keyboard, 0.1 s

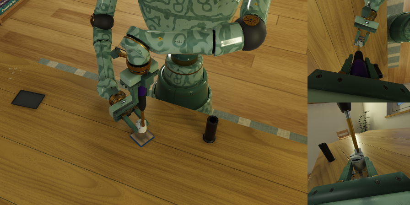R -61 925 673, 62 14 -77, -78 0 -63, 35. L -51 743 658, -1 100 0, 74 0 68, 35. Base. Camera 989, -1 76 65, 100 1 0

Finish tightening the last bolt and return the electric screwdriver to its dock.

R> x2 L> d1 f2 w1 x10
